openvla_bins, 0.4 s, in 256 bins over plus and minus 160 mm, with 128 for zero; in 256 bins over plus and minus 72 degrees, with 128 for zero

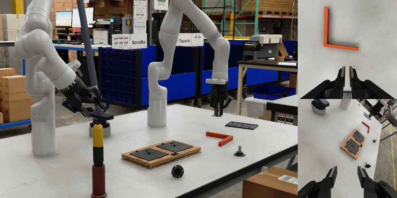R -191 34 1383, 48 63 61, 88 -38 -29, 50. L 328 59 1924, -1 98 18, -88 -9 46, 10. Camera 1275, 1 -98 -18

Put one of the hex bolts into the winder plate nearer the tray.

128 128 128 128 128 128 149 173 123 184 128 129 128 30
